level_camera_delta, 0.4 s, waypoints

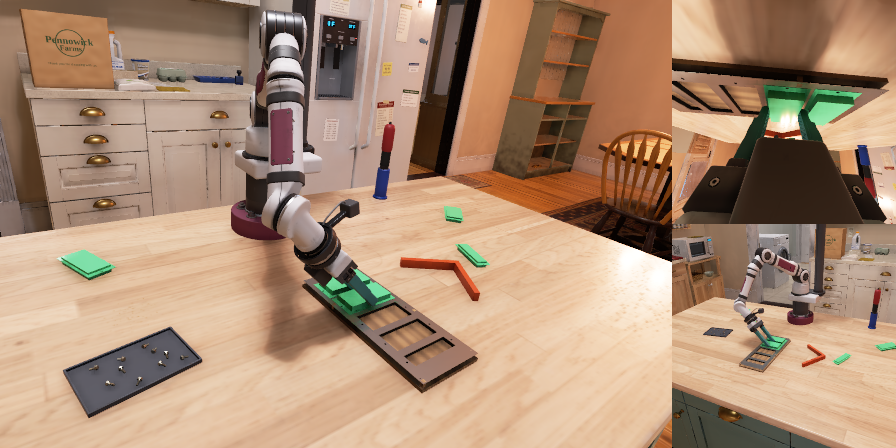R 84 398 637, 55 74 40, -59 0 81, 42. Camera 431, 4 39 92, 100 -9 0

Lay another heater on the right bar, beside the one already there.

R500501500500500500515
